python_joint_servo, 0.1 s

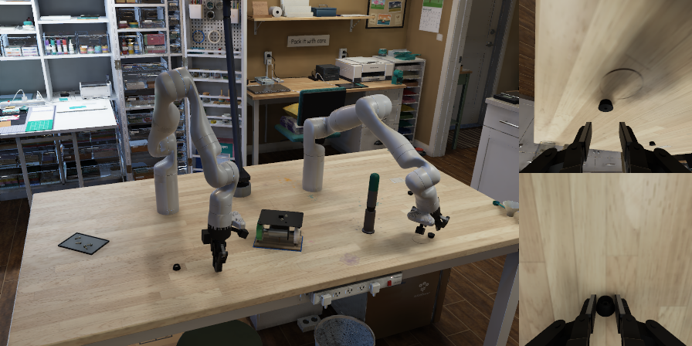R joints 1 46 -16 96 23 42 60, 543 -254 34, 0 -7 -100, 100 0 0, 25. L joints -3 64 4 57 30 79 53, 609 539 65, -31 53 -79, -86 -52 -1, 38. Camera 1773 -579 891, -86 33 -39, 35 94 1
right.servo_j([0.024, 0.801, -0.277, 1.677, 0.402, 0.739, 1.040])
right.gripper.move(0.025)
left.servo_j([-0.044, 1.115, 0.072, 0.995, 0.527, 1.380, 0.918])
left.gripper.move(0.038)

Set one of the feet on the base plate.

right.servo_j([-0.258, 0.834, -0.470, 1.701, 0.277, 0.674, 1.280])
right.gripper.move(0.000)
